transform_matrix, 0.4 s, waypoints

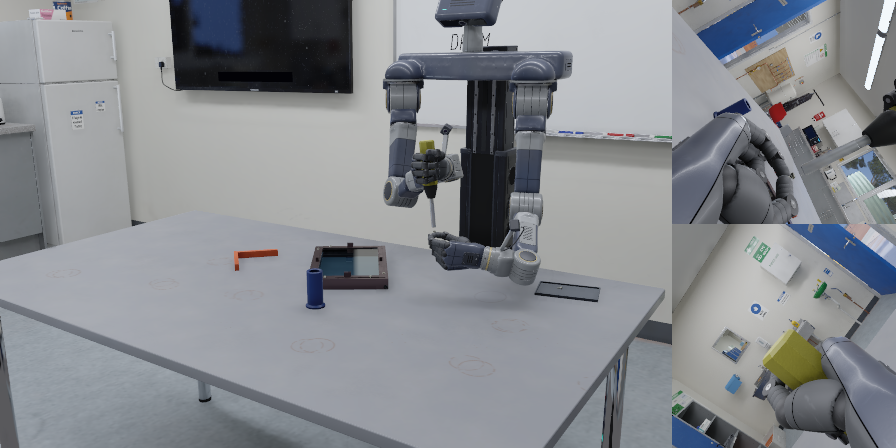R 547 165 340, 64 76 14, 75 -65 9, 0, tips 36 65 102, 20 35 71, 5 33 71, -9 29 68, -21 29 65. L 509 130 148, -23 -94 24, -97 24 -1, 0, tips 18 -39 106, 19 -52 108, 7 -45 63, -10 -43 56, -22 -42 51. Base. Camera 1998 937 602, -78 -58 -24, -59 81 -2
right matrix: -0.159 0.754 0.638 0.547 -0.054 -0.651 0.757 0.165 0.986 0.086 0.144 0.340; gripper: 0.000; thumb: 0.036 0.065 0.102; index: 0.020 0.035 0.071; middle: 0.005 0.033 0.071; ring: -0.009 0.029 0.068; little: -0.021 0.029 0.065
left matrix: 0.045 -0.971 -0.235 0.509 0.234 0.239 -0.942 0.130 0.971 -0.012 0.238 0.148; gripper: 0.000; thumb: 0.018 -0.039 0.106; index: 0.019 -0.052 0.108; middle: 0.007 -0.045 0.063; ring: -0.010 -0.043 0.056; little: -0.022 -0.042 0.051
base: 0.000 0.000 0.000

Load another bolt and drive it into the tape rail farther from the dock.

right matrix: -0.154 0.754 0.638 0.547 -0.048 -0.651 0.758 0.165 0.987 0.086 0.136 0.341; thumb: 0.034 0.072 0.098; index: 0.021 0.045 0.054; middle: 0.005 0.046 0.057; ring: -0.010 0.043 0.052; little: -0.023 0.040 0.045
left matrix: 0.037 -0.971 -0.237 0.508 0.227 0.239 -0.944 0.133 0.973 -0.019 0.229 0.153; thumb: 0.020 -0.056 0.096; index: 0.022 -0.037 0.097; middle: 0.007 -0.045 0.064; ring: -0.010 -0.043 0.057; little: -0.022 -0.041 0.052
